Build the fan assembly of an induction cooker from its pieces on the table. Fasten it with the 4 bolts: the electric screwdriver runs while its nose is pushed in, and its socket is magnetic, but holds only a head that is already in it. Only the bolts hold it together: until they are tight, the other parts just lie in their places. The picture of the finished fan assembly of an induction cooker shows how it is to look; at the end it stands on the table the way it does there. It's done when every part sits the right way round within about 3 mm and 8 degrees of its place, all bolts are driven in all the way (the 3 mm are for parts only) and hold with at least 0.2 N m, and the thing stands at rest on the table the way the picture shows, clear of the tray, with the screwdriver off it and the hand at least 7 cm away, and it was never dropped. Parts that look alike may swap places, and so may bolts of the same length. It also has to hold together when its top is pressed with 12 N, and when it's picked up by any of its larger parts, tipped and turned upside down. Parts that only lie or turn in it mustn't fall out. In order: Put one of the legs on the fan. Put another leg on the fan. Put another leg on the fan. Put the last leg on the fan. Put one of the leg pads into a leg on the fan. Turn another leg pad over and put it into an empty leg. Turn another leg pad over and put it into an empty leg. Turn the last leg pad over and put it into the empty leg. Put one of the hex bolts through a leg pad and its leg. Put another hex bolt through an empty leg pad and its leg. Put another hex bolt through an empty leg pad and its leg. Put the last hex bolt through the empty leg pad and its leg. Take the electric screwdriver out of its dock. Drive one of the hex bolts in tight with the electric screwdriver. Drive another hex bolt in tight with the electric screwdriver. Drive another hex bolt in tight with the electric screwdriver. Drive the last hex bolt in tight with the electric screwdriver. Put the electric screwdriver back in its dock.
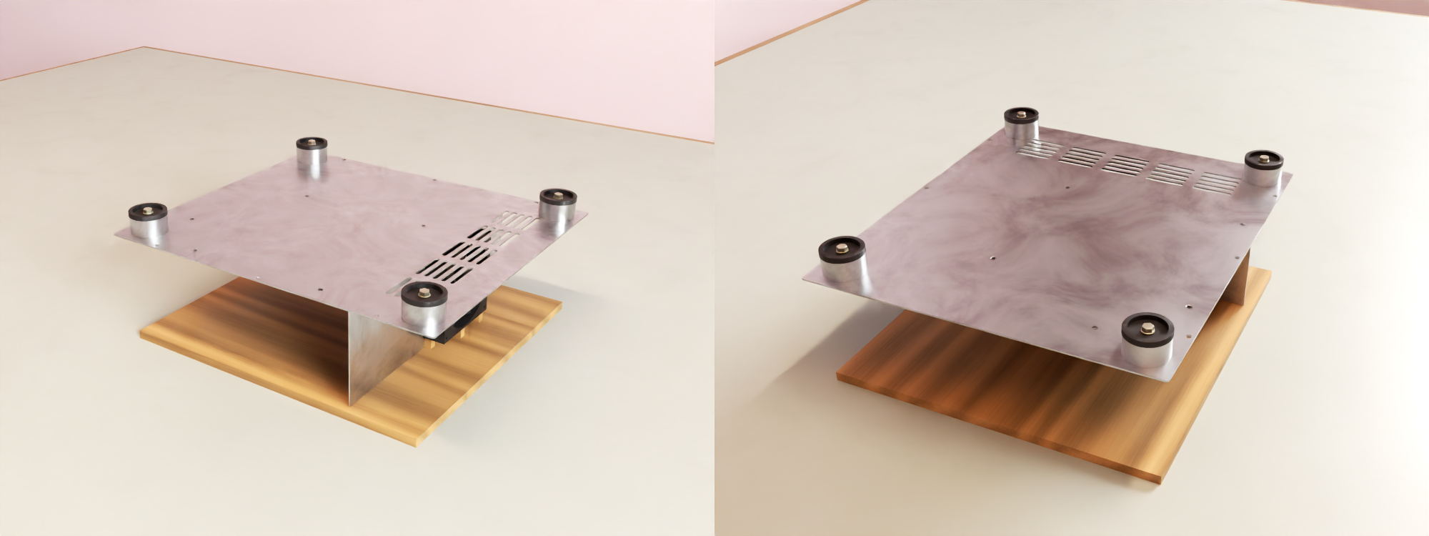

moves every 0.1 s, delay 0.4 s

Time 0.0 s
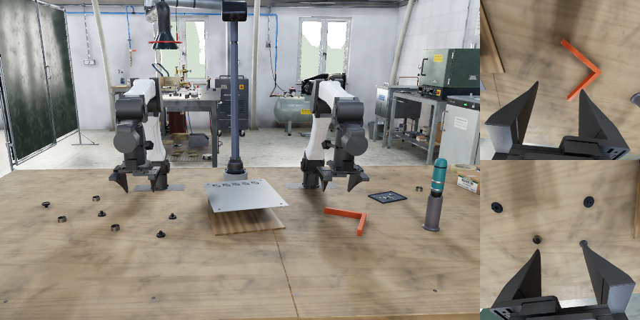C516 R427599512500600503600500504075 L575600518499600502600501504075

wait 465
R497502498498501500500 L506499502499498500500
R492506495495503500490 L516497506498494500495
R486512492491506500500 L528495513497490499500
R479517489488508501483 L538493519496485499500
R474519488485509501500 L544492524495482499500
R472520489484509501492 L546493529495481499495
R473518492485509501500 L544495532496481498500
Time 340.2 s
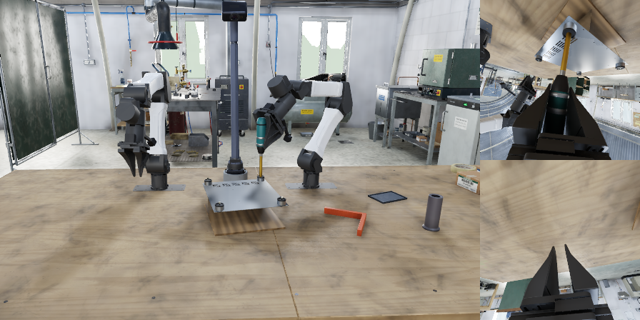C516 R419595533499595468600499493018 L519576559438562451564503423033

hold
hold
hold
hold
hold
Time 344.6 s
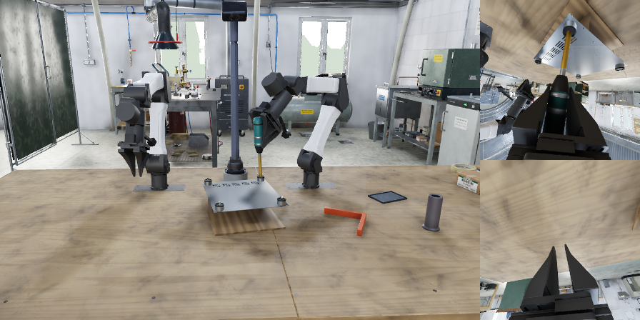C516 R419595533499595468600499492018 L516574557443568454564503423033

L491500492504500495500
L491500492504500495500
L490500492503500496500
L491500492503500496500
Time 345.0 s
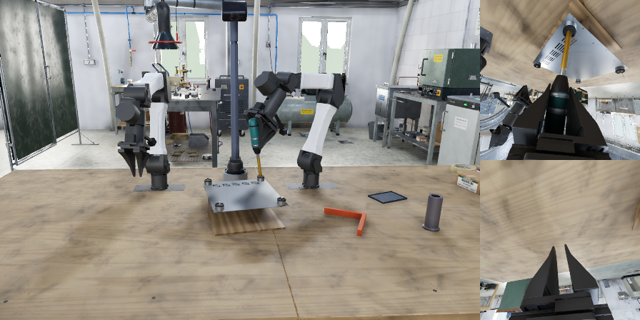C516 R419595533499595468600499492018 L514575556448575459564502423033

L491499492503500497500
L490499492502500497500
L490499492502500498500
L491498492501500499500
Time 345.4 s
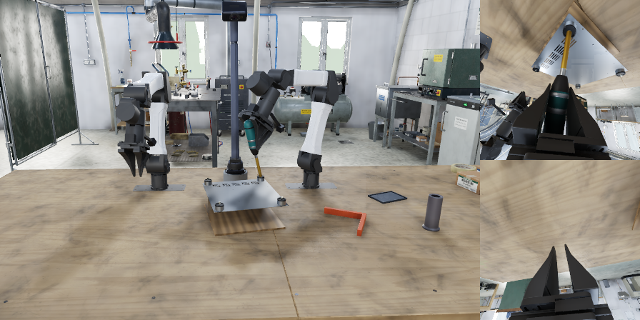C516 R419595533499595468600499492018 L512575554454581464564502423033

L492495494
L493492494498500503500
L493489494497500504500
L492487494496500504500
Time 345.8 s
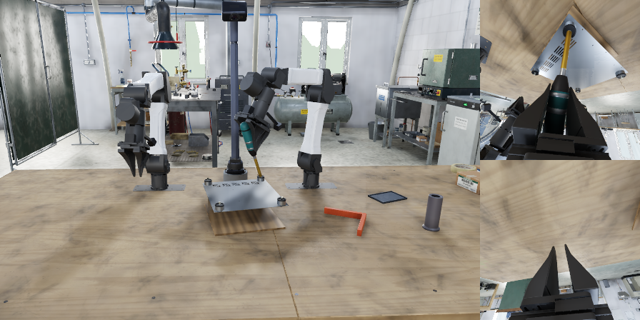C516 R419595533499595468600499492018 L510576553459586468564502423033

L492485493496500505500
L493484493
L493483495
L493484495
